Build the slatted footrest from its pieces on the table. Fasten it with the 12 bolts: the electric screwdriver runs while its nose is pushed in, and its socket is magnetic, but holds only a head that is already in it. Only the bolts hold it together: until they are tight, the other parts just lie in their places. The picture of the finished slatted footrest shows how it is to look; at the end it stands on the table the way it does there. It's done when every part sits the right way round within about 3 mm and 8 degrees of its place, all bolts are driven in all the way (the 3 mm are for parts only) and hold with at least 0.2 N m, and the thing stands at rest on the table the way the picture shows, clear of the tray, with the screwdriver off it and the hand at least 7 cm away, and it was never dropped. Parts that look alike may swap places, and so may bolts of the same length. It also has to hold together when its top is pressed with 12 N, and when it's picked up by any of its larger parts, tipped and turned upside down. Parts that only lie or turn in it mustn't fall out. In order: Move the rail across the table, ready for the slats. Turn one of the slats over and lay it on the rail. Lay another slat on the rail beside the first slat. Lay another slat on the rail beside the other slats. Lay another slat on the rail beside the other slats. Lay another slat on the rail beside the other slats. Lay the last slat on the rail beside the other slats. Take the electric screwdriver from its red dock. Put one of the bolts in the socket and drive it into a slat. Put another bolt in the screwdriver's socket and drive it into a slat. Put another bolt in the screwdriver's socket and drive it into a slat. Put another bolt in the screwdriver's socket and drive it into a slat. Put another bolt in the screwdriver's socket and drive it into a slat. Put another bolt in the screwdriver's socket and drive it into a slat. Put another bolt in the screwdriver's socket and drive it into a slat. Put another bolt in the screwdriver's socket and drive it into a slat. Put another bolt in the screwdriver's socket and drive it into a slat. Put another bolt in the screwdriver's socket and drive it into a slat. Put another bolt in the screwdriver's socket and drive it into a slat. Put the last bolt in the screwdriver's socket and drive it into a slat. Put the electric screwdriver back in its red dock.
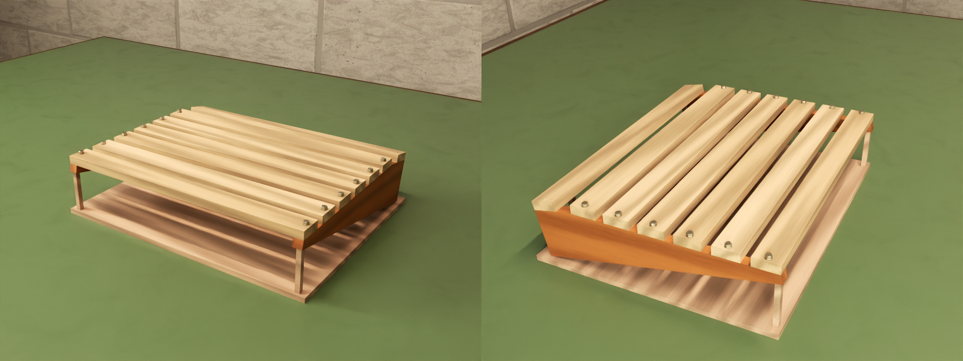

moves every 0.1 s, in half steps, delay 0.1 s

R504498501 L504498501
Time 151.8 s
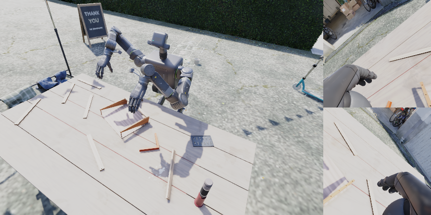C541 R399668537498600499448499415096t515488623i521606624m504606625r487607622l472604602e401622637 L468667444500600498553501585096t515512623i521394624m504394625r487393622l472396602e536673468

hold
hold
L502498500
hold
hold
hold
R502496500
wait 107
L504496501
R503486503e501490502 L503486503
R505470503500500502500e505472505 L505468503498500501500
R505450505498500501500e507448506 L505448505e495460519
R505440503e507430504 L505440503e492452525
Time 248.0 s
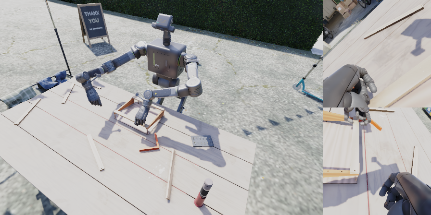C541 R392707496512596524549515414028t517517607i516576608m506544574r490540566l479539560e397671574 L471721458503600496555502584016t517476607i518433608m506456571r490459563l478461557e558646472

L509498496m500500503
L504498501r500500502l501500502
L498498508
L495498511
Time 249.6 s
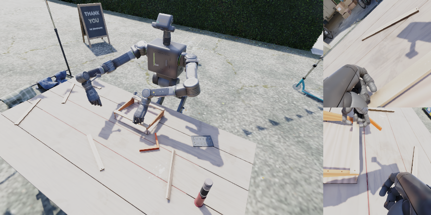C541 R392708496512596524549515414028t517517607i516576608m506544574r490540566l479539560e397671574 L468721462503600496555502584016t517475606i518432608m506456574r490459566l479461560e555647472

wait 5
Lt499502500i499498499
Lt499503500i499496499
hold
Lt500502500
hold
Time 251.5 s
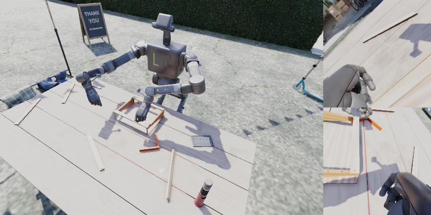C541 R392708496512596524549515414028t517517607i516576608m506544574r490540566l479539560e397671574 L474713458505600500562497578022t517479606i517428607m506456574r490459566l479461560e564640472

L593484449519534497500e591484517
L598484448520536495500
L593482451520536495500
L587486458520534495500
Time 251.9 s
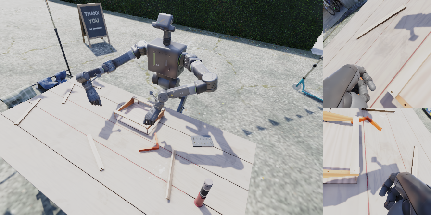C541 R392707496512596524549515414028t517517607i516576608m506544574r490540566l479539560e397671574 L495709448510599513580484558022t517479606i517428607m506456574r490459566l479461560e586637476

L573488465516530496500
L556492475511522497500
L537494485507516498500
L518496492504508499500
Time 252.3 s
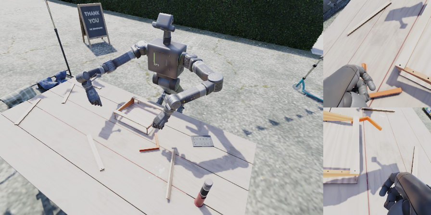C541 R392708496512596524549515414028t517517607i516576608m506544574r490540566l479539560e397671574 L507708442515597520588478542022t517479606i517428607m506456574r490459566l479461560e591639477

hold
L501498502
hold
hold
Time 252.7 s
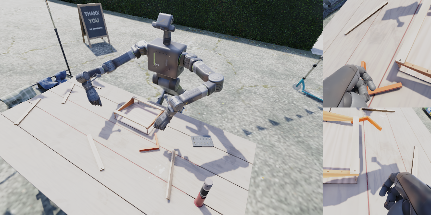C541 R392707496512596524549515414028t517517607i516576608m506544574r490540566l479539560e397671574 L509707441516596522589477539022t517479606i517428607m506456574r490459566l479461560e591639478

hold
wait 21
B501500502
B507500511
B517500526
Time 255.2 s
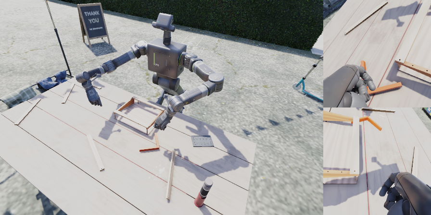C541 R393707494512596524550515415028t517517607i516576608m506544574r490540566l479539560e396671572 L511707441516596522589477540022t517479606i517428607m506456574r490459566l479461560e592639477

B529500544
B538501558
B543502566
B544502567
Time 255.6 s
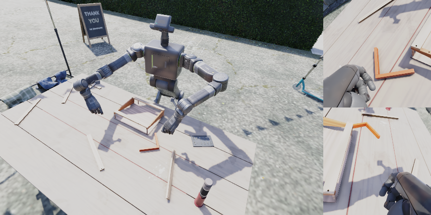C541 R400707468509596525560515422028t517517607i516576608m506544574r490540566l479539560e394671551 L524707430513596524583477551022t517479606i517428607m506456574r490459566l479461560e598639477

B542501565
B536501557
B528501543
B517500526
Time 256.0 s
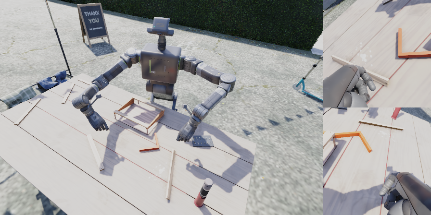C541 R416708434504596527573516434028t517517607i516576608m506544574r490540566l479539560e395671513 L544708418508596526572476565022t517479606i517428607m506456574r490459566l479461560e610639479

hold
hold
hold
hold
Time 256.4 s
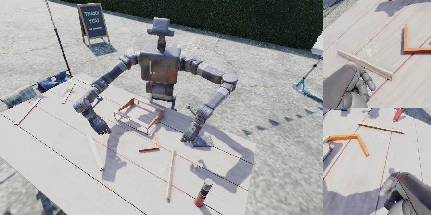C541 R419707429503596527575515436028t517517607i516576608m506544574r490540566l479539560e396671504 L548707418507596526570477567022t517479606i517428607m506456574r490459566l479461560e613639480

L499502496
hold
hold
R501496504
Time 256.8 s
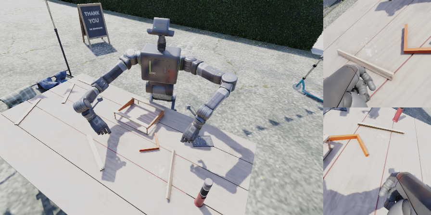C541 R419708429503596527575515436028t517517607i516576608m506544574r490540566l479539560e397671504 L548708417507596526570476567022t517479606i517428607m506456574r490459566l479461560e612639480

hold
hold
hold
hold
hold
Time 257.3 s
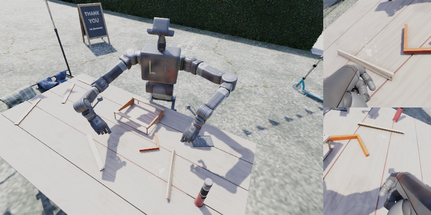C541 R419707429503596527575515436028t517517607i516576608m506544574r490540566l479539560e397671504 L548707417507596526570477567022t517479606i517428607m506456574r490459566l479461560e612639480

R500496500500502500500
R500496498498510501500
R500496492497520503500
R498498485497532505500
R498494477494542507500
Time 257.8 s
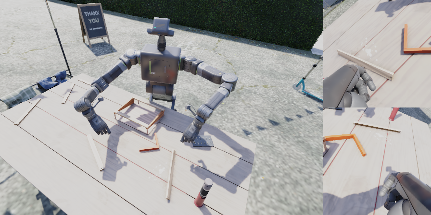C541 R419707427504597525569516429028t517517607i516576608m506544574r490540566l479539560e396672505 L548707417507596526570477567022t517479606i517428607m506456574r490459566l479461560e612639480

R499494471494552509500
R500492467494558509500
R500492467494560509500
R500490467491560510500
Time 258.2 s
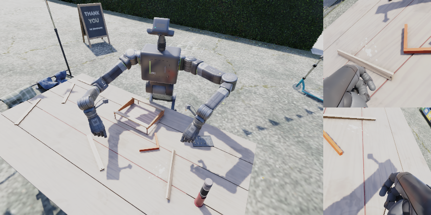C541 R419706421507598520538516409028t517517607i516576608m506544574r490540566l479539560e395673507 L548707417507596526570477567022t517479606i517428607m506456574r490459566l479461560e612639480

R502492468491560510500
R502492466491562510500
R500492467494560509500
R498490467492560508500
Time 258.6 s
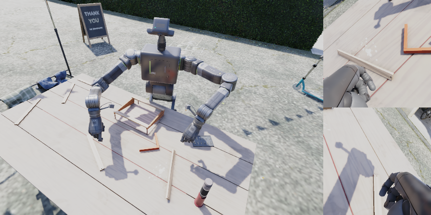C541 R419705415507599513501513401028t517517607i516576608m506544574r490540566l479539560e396674506 L548707417507596526570477567022t517479606i517428607m506456574r490459566l479461560e612639480

R501490465491560510500
R501492465493562511500
R502494468493562511500
R501494471494558509500
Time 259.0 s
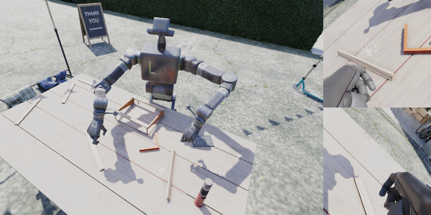C541 R418704407504600505460506409028t517517607i516576608m506544574r490540566l479539560e402673501 L548707417507596526570477567022t517479606i517428607m506456574r490459566l479461560e612639480

R501494473494552509500
R497494479494542507500
R500496485496528507500
R500498494499516504500
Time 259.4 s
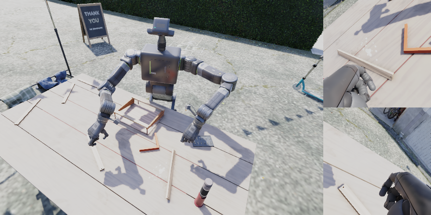C541 R418703401499600500430500429028t517517607i516576608m506544574r490540566l479539560e411671494 L548708417507596526570477567022t517479606i517428607m506456574r490459566l479461560e612639480

R500498498500508502500
R498498501
hold
hold
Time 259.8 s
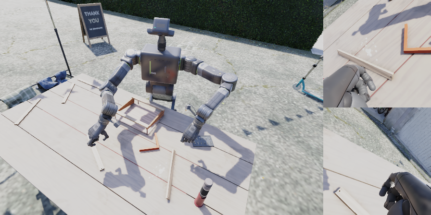C541 R418703400497600500425498434028t517517607i516576608m506544574r490540566l479539560e414670492 L548707417507596526570477567022t517479606i517428607m506456574r490459566l479461560e612639480

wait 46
R495504505
R488514507500504500500e490502506
R475530516500508500500
R466542522498510500500
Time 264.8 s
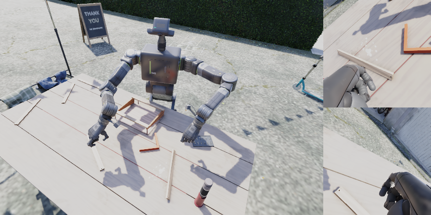C541 R417704401497600500424498435028t517517607i516576608m506544574r490540566l479539560e413671492 L548708417507596526570477567022t517479606i517428607m506456574r490459566l479461560e612639480

R457556531498512500500
R450564533500514500500
R448570534500516500500
R449572531500516500500
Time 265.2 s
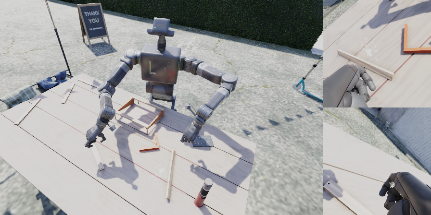C541 R409715406497600500419498441028t517517607i516576608m506544574r490540566l479539560e409676497 L548707417507596526570477567022t517479606i517428607m506456574r490459566l479461560e613639480

R461568525500512500500
R470560521500508500500
R482552514
R490546508500502500500
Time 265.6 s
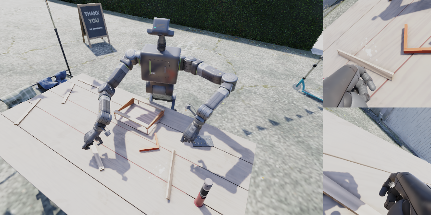C541 R401730411497600500414498449028t517517607i516576608m506544574r490540566l479539560e407683503 L548707417507596526570477567022t517479606i517428607m506456574r490459566l479461560e613639480

R500538502
R501532502
R501522502
R500514502
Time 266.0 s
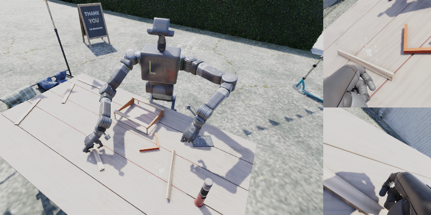C541 R400738411497600500414498449028t517517607i516576608m506544574r490540566l479539560e409685503 L548707417507596526570477567022t517479606i517428607m506456574r490459566l479461560e612639480

hold
hold
hold
hold
R500498502
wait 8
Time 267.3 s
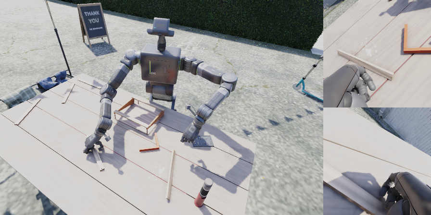C541 R400739411497600500414498449028t517517607i516576608m506544574r490540566l479539560e409685503 L548707417507596526570477567022t517479606i517428607m506456574r490459566l479461560e612639480

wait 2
R500500502
hold
Rt500501500i500498500
Rt500505500i500496500
Ri500496500
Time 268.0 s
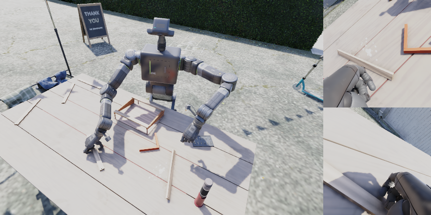C541 R400740411497600500414498449026t516518607i516574608m506544574r490540566l479539560e409685503 L548707417507596526570477567022t517479606i517428607m506456574r490459566l479461560e612639480

Rt500503499i500498499r500500499
Rt500504499i500496499m500500497r500500497l500500498
Rt500506498i501494498
Rm500500497r500500497l501500497
Rt500498501i499502501m500500502r500500502l500500502
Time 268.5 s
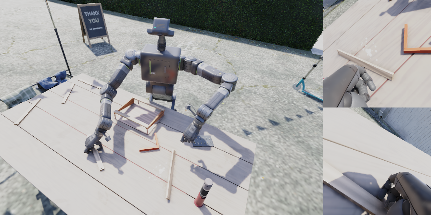C541 R400740411497600500414498449016t516525605i517568606m506544571r490540564l479539558e409685503 L548707417507596526570477567022t517479606i517428607m506456574r490459566l479461560e612639480

Rt501497502i500501502m500500503l500500502
R500500502
Rt500502499i500496499m499500500r499500500l500500499
Rt500506498i501494498m500500497r500500497l500500497
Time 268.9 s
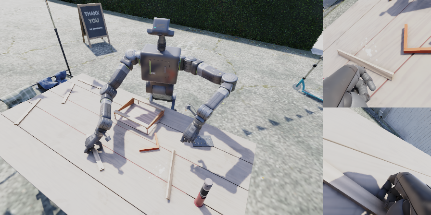C541 R400740411497600500414498449018t517523607i517568608m506544574r490540566l479539559e410685503 L548707417507596526570477567022t517479606i517428607m506456574r490459566l479461560e612639480

Rt500506498i501494498l501500497
Rt501505499i501495499m500500497r500500497
Rm500500497r500500497l501501498
Rt501505499i501494499m500500497l500500498
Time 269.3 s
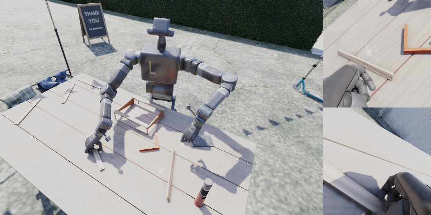C541 R400740411497600500414498449013t517527605i518565607m506544571r490540563l479539556e410685503 L548707417507596526570477567022t517479606i517428607m506456574r490459566l479461560e612639480

Rt501506498i501494498m500500497r500500497l500500498
Rt500506498i501493498m500500497r500501497l500500498
Rm500500497l500501498
Rm500500497r500501497l500501498
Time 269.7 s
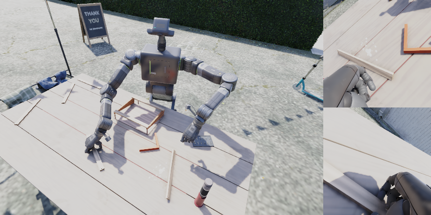C541 R400740411497600500414498449012t517528606i518565607m506544567r490541559l479540554e410685503 L548707417507596526570477567022t517479606i517428607m506456574r490459566l479461560e612639480

Ri501493497m500500497
Rm500501498r500501498l500501499
Rl500501499
Rm500501499r500501499
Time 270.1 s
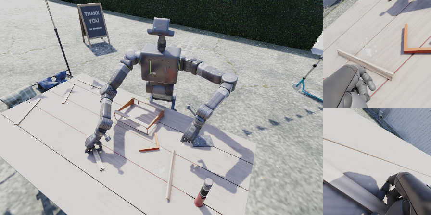C541 R400740411497600500414498449012t517528606i518565608m506545563r490542556l478541551e410685503 L548707417507596526570477567022t517479606i517428607m506456574r490459566l479461560e612639480

Rr499502499l500501499
hold
Re564552508
hold
R498502508
R494494507
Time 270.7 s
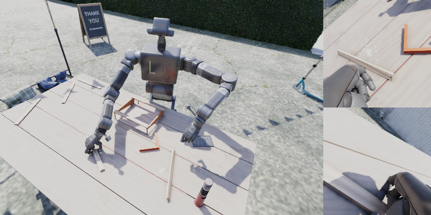C541 R401740411498600500414498449012t517528606i518565608m506545563r489543556l478542551e417692504 L548707417507596526570477567022t517479606i517428607m506456574r490459566l479461560e612639480

R499478506
R500460506
R504438507
R508418510
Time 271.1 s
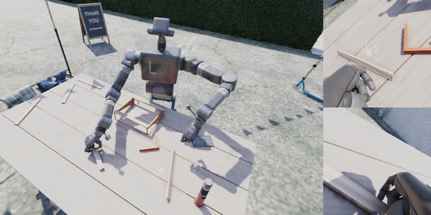C541 R401735412497600500414498449012t517528606i518565608m506545563r489543556l478542551e416691505 L548707417507596526570477567022t517479606i517428607m506456574r490459566l479461560e612639480

R511404513
R514396518500498500500
R518400525500492500500
R523410531500482500500
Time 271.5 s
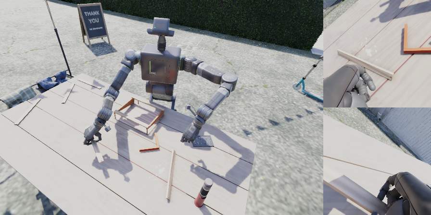C541 R403716415497600500414497448012t517528606i518565608m506545562r489543556l478542551e413689504 L548707417507596526570477567022t517479606i517428607m506456574r490459566l479461560e612639480

R530426538500470498500
R535442548502460499500e464502528
R540454555502452500500
R542460556500448500500
